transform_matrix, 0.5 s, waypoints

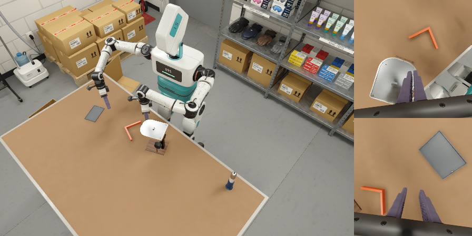R 410 -385 111, 11 24 -96, -56 -79 -26, 36. L 421 5 252, -2 -2 -100, -72 -70 2, 5. Base. Camera 1201 757 1615, -51 -34 -79, -55 84 0
right matrix: 0.822 -0.559 0.112 0.410 -0.568 -0.786 0.245 -0.385 -0.049 -0.265 -0.963 0.111; gripper: 0.036
left matrix: 0.696 -0.718 -0.017 0.421 -0.718 -0.696 -0.017 0.005 0.000 0.024 -1.000 0.252; gripper: 0.005
base: 0.000 0.000 0.000

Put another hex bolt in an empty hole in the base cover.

right matrix: 0.463 -0.885 -0.042 0.403 -0.868 -0.463 0.177 -0.483 -0.177 -0.045 -0.983 0.070
left matrix: 0.626 -0.780 -0.004 0.417 -0.780 -0.626 -0.001 0.010 -0.002 0.004 -1.000 0.238; gripper: 0.000
